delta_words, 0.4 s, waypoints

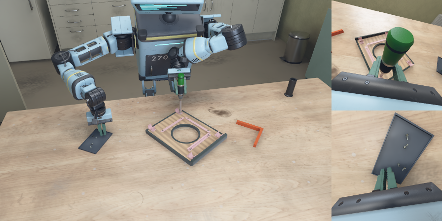R -316 855 961, 0 100 -1, -97 0 -26, 6. L 67 710 1092, 8 55 -83, -100 0 -9, 31. Base. Camera 876, -1 60 80, 100 1 0

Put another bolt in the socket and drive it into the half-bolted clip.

R left 3 near 9 open 6 L down 1 tipaway 0 close 31 B500500500
